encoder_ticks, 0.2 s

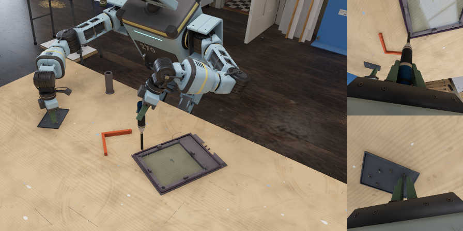R joints 111 14 -86 50 81 -85 59, 663 -147 30, 0 0 -100, 39 92 0, 9. L joints 109 58 -61 99 91 -85 -10, 573 289 210, 27 -33 -90, 77 64 0, 30. Torso joints 352. Base. Camera 1368 994 989, -66 -46 -59, -59 81 4
3309,2208,1073,2621,2975,1077,2720,9,3285,2703,1358,3179,3082,1084,1934,30,352,0,0,2048

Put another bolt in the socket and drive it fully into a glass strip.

3309,2209,1073,2621,2975,1077,2720,10,3279,2707,1358,3184,3080,1090,1934,0,352,0,0,2048
